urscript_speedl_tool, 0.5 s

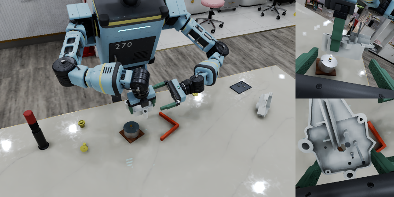R -24 734 762, 2 96 29, 93 -13 35, 93. L 48 726 820, -93 13 -35, -37 -26 89, 110. Camera 910, 0 67 75, 100 0 0

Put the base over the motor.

speedl(in_tool([-0.014, -0.162, 0.033, 0.13, -0.22, -0.29]), a=5) # right
rq_move(63) # right
speedl(in_tool([0.007, 0.001, -0.136, 0.08, -0.26, 0.01]), a=5) # left
rq_move(0) # left
